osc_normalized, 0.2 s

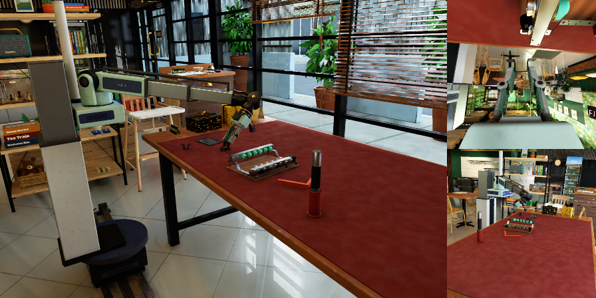R 505 -590 142, -70 -7 -71, 15 -99 -5, 26. Base. Camera -262 -1909 593, 46 83 -31, 87 -50 -4

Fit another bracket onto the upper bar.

[0.021, -0.069, -0.076, -0.020, 0.001, -0.024, 0.66, 0.000, 0.000, 0.000]
